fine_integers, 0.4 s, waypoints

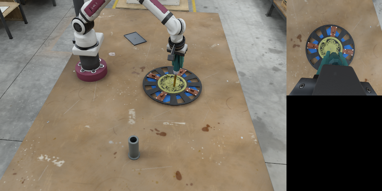R 460 -87 912, 12 32 -94, 93 -37 -1, 28. Camera 385 -996 1563, -7 72 -69, 100 10 0
46000,-8711,91220,-24152,-16280,-4176,2806

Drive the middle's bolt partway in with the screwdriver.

45960,-8709,90953,-24139,-16372,-4293,26
